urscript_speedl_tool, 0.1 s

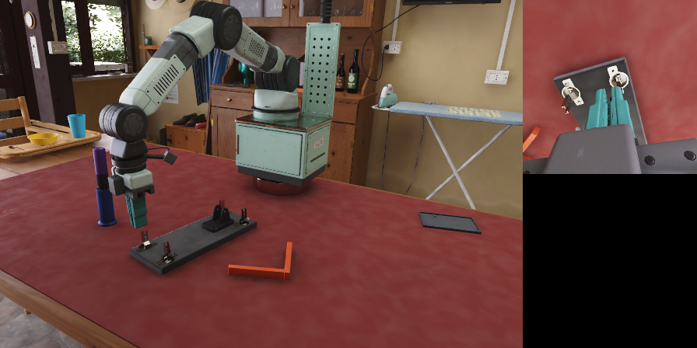R -264 384 773, 4 100 3, -68 1 73, 6. Camera 1240, 1 33 94, 100 -2 0

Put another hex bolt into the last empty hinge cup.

speedl(in_tool([0.031, 0.015, 0.104, -0.02, -0.01, 0.02]), a=5)
rq_move(254)
